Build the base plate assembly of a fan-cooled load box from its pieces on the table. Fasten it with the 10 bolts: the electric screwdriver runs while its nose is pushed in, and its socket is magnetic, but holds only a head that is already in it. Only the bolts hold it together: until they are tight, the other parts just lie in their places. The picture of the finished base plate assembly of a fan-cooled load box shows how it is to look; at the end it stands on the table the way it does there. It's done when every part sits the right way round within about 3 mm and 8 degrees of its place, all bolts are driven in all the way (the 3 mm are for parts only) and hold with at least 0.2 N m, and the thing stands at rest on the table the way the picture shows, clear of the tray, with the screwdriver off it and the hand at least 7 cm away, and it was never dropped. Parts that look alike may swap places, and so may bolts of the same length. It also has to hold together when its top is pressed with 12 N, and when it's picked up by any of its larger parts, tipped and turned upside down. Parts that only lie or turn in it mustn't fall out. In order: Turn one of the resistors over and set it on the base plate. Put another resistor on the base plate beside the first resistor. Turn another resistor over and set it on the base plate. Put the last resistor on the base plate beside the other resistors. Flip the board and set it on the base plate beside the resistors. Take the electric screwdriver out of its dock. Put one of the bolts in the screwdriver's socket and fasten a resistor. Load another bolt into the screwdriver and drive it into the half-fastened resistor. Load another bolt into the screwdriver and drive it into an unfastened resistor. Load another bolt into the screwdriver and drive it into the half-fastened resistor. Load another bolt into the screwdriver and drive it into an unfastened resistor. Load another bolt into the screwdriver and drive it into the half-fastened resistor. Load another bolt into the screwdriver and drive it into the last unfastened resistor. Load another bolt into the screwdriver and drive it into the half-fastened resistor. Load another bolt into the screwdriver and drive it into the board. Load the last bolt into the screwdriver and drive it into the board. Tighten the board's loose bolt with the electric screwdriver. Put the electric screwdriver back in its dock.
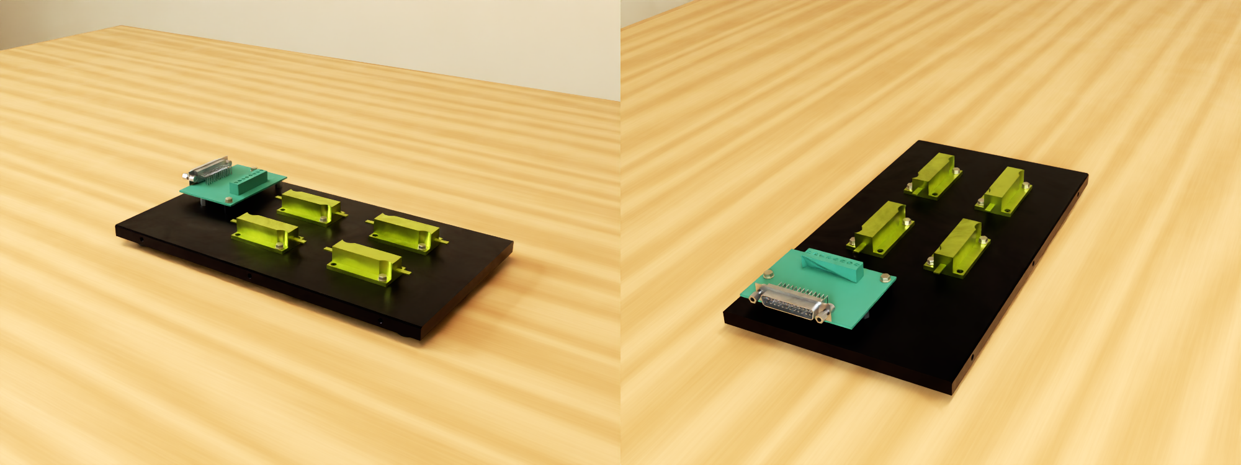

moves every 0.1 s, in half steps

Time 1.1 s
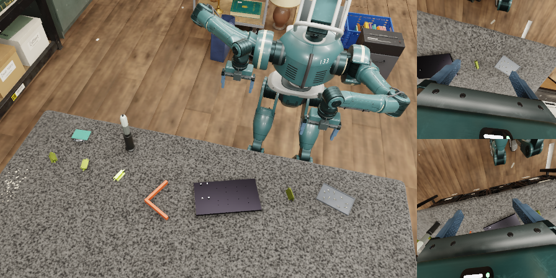C552 R545764527500600500597501478110e506715592 L622770468500600500598500478110e693737483

hold
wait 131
R496500501499502498500
R491498501499504498500
R486496500498506497500e497508514
R481496500496508498500
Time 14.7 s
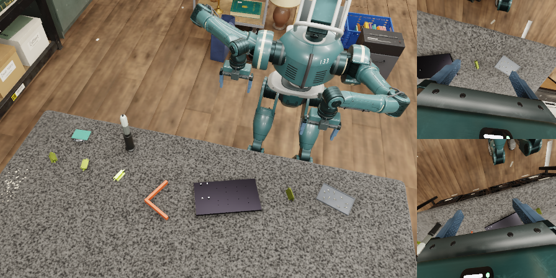C552 R543763527501600499597499475110e506717593 L622770468500600500598500478110e693737483

R478496503495510496500e495516522
R473498503496512493500
R471498503495512492500e490526525
R469500504495514492500e493526526
R469500504493514490500e492532524
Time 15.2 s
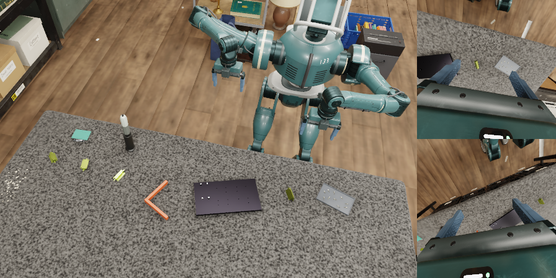C552 R535763528508599493593490463110e504723600 L622770468500600500598500478110e693737483

R469504501494514487500e490542521
R469506501494512487500e489544517
R471510500496512486500e490548514
R476512497496510486500
R480516492496508486500e488554500
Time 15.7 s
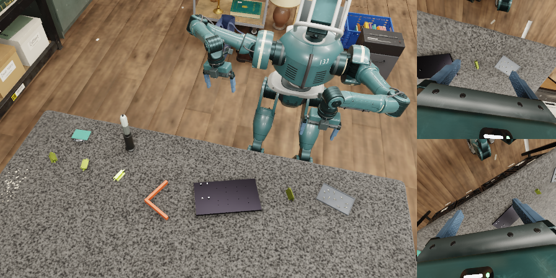C552 R527765528520597487586476455110e500737604 L622770468500600500598500478110e693737483

R485518488497504485500
R489520483497502485500e488552486
R496520479497500485500e486556476
R502520474498498487500e488550467
R509516470501494490500e490542459
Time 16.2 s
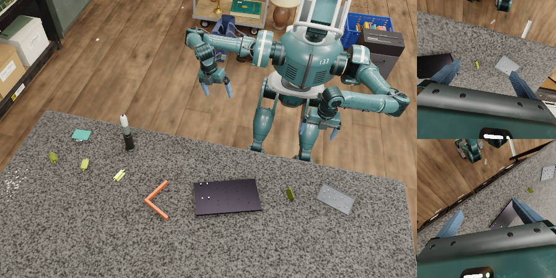C552 R526770522533593485582464455110e497750599 L622770469500600500598500478110e693737483

R513516465500492493500e493534452
R518514462501490494500e495526448 Le500504500
R520510461502488499500e496518443
R525498457503486501500e497510430
R528494455503486505500e499494433
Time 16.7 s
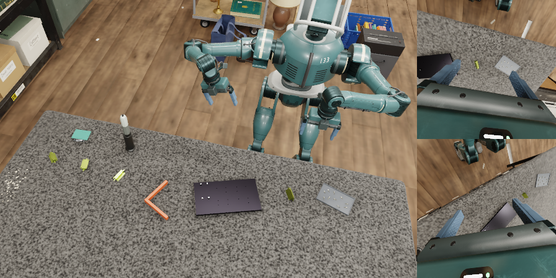C552 R531773512537592490585462463110e496757584 L622770468500600500598500478110e693736483

R525498462503486508500e503490438
R525494465502486511500e505482442
R521492467503488512500e507476445
R520488468503490515500e509470448 Le498504501
R517486472502492518500e511466455
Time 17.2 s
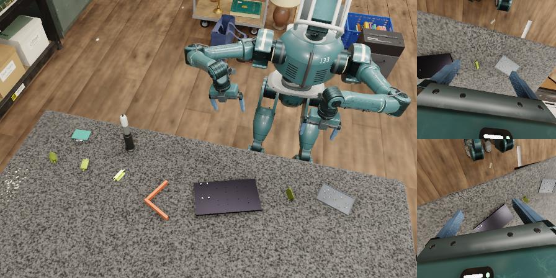C552 R537771503528596497592472472110e498752569 L622770468500600500598500478110e693736483

R512482475502492518500e513464458
R509480477502492518500e513460465
R507484481502494518500e514462470
R506484484502496518500e512464475
R503484486501498516500e513466480
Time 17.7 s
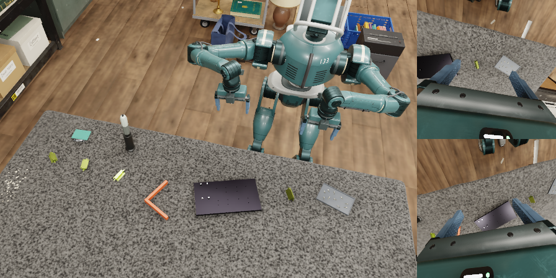C552 R539766497510599500597490477110e501742559 L622770468500600500598500478110e693737483

R500484488500500514500
R499486491499500513500e510474489
R500488493499500510500
R499490496500498507500
R498494497501500504500e505488497
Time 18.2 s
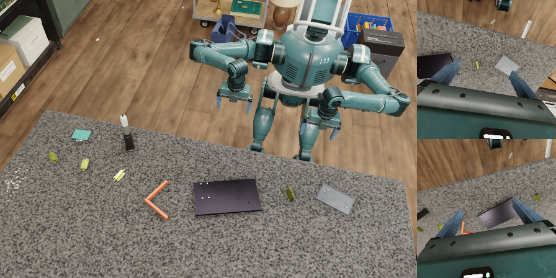C552 R539763495501600500598500478110e504736556 L622770468500600500598500478110e693737483

R499496498499500503500
hold
hold
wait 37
L500502500500496500482
L501514502500484500500e507492503
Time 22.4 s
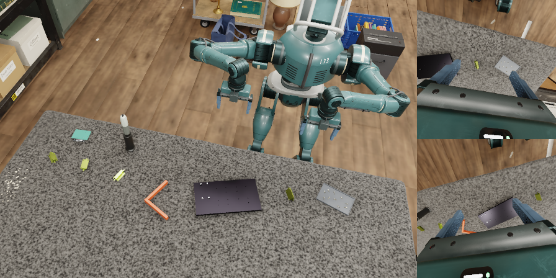C552 R539762495500600500597500478110e504735556 L622770468500600500598500479110e693737483

L501530502500466500500e512490504
L502550503500440500500
L503568508500420500500
L504580509500410500500
L505582508500404500500
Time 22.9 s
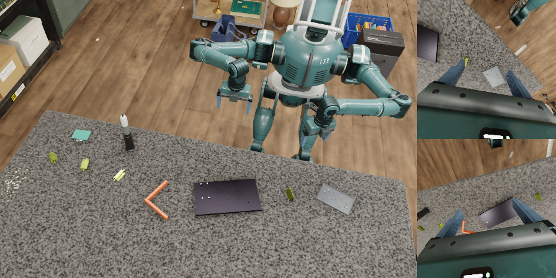C552 R539762495500600500597500478110e504735556 L622785470501600500593499536092e696740483

L505582508500404500500e513526498
L503580508500404500500
L502580503500404500500
L502582503498404501500e505546497
L502580503498408501500
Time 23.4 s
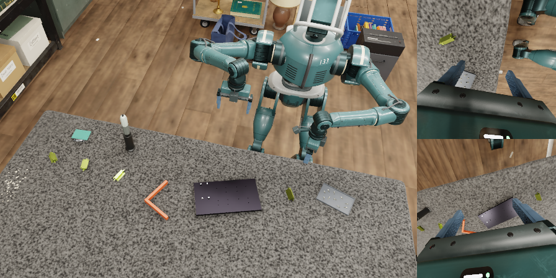C552 R539762495500600500597500478110e504735556 L624807471501600500530500596092e698749482

L503570505500416500500
L502550503500440500500
L499532503500464500500
L498514501500484500500
hold
